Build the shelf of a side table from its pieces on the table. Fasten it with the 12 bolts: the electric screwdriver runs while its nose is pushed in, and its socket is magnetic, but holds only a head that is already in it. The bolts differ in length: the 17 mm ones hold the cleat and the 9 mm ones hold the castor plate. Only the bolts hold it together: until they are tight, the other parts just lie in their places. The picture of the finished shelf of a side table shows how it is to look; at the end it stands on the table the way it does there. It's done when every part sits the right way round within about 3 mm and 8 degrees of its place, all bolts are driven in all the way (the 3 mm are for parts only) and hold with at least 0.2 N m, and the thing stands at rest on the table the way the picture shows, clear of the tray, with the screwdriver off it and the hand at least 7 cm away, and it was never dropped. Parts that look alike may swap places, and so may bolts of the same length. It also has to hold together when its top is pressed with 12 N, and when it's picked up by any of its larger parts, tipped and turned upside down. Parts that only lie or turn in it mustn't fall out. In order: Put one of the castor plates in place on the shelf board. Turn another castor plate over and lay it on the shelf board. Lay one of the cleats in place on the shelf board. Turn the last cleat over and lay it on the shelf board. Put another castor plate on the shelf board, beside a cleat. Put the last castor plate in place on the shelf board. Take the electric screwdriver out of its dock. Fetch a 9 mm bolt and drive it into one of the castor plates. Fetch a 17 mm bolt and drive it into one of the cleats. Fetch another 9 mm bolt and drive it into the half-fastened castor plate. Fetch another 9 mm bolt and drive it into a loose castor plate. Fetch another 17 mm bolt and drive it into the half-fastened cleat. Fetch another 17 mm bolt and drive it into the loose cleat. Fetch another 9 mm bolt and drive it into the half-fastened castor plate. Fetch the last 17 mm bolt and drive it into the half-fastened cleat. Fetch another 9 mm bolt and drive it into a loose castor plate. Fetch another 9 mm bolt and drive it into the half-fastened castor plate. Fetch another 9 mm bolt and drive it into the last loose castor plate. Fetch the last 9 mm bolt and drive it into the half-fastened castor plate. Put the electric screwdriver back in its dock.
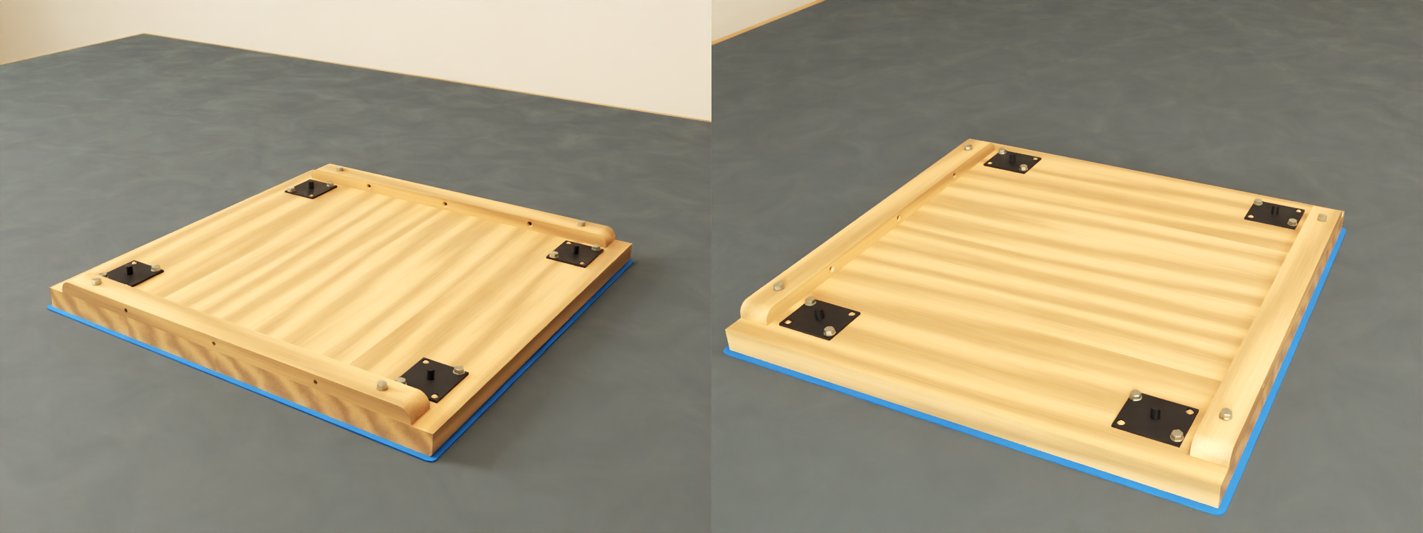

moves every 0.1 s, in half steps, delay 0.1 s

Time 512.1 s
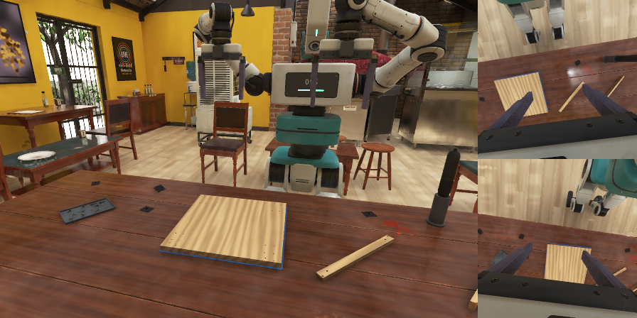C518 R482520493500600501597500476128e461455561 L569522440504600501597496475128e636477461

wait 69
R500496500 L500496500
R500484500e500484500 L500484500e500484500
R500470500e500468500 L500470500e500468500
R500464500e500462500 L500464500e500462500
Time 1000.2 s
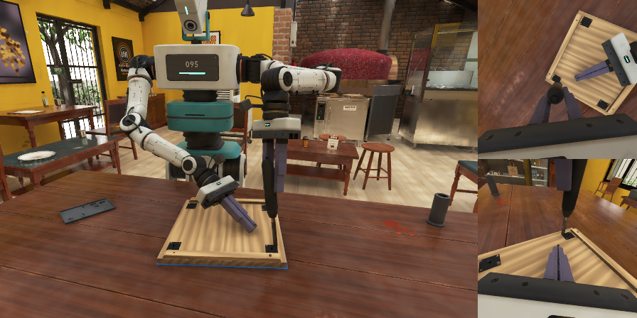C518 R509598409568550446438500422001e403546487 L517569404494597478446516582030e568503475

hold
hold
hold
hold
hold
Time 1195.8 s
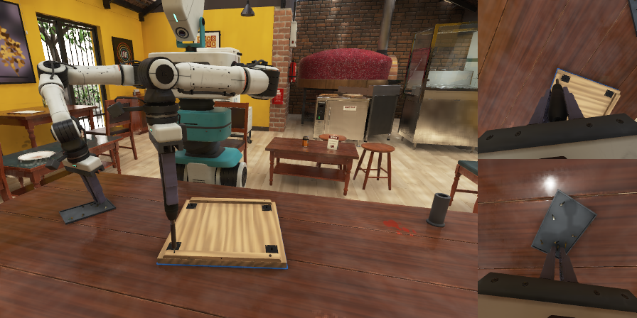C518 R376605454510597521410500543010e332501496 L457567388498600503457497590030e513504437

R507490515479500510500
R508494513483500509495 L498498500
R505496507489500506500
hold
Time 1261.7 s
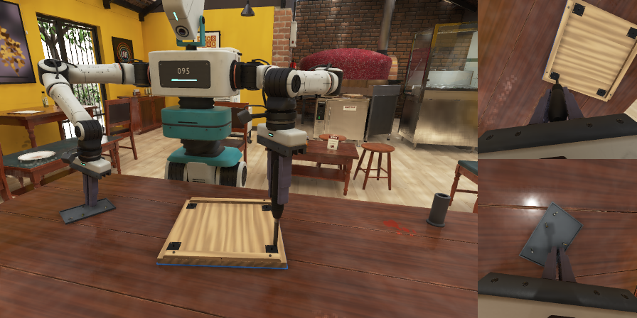C518 R369607451482598506409481536006e335500493 L519572397499600503457497590030e562504456

R511500492 L500502498
R511500492 L502502498
R505500495500500500514 L504502499
R504500497500500500504 L504502501
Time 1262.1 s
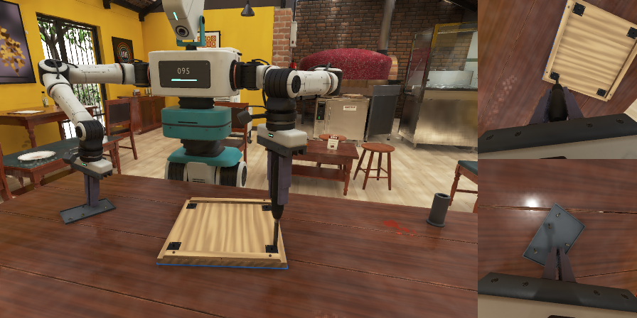C518 R371607450482598506409481536006e336500491 L519572397499600503457496590030e562504456

L503502504
L499502506
L497502505
L496502501
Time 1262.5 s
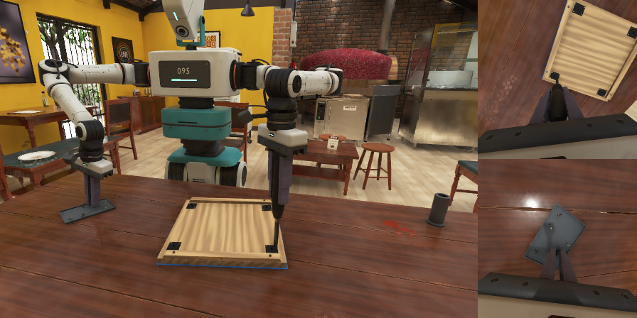C518 R371607450482598506409481536010e337500491 L519572398499600502457497590030e563504457

L496500499
R500498498 L497500496
R498496498 L499500494
R500488502500500498500 L501502496
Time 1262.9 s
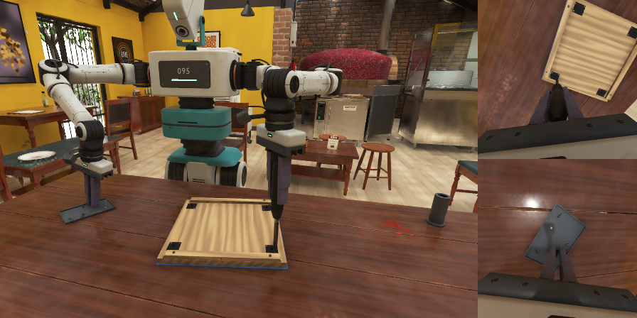C518 R371607450482598506409481536010e337500491 L519572398499600503457497590030e562504456

R503482508499502494503 L502506500
R507482515499502484500 L502510502
R510486523500500476500 L500514500
R510492523500500476495 L500512500
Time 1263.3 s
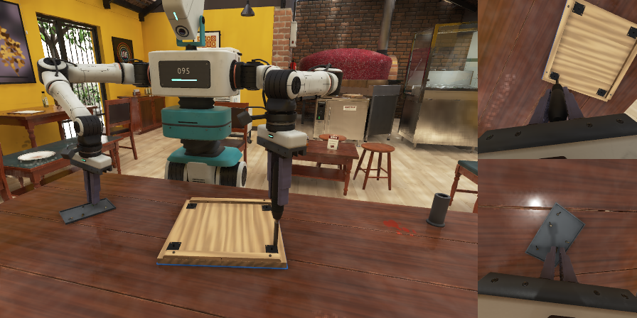C518 R372604451488599506408486537013e333499495 L519572398499600503457496590030e562505456

R509494517501500482500 L500512500
R506498509500500490500
R503500504 L500512500
L500512500
